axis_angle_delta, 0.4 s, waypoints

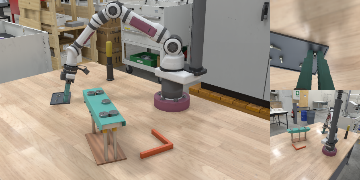R 350 -387 17, 24 -9 -97, 37 93 1, 8. Camera 1021 874 600, -62 -69 -36, -74 67 -2

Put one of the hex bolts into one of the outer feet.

position: 2.7 9.8 10.6; rotation: 0.79 -0.02 -0.62 18.5; gripper: 0.0
